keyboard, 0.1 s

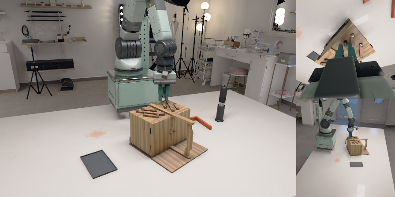R 75 357 953, 0 100 0, 99 0 14, 17. Camera 549, 1 35 94, 100 -2 0

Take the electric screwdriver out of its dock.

> r3 s1 z17
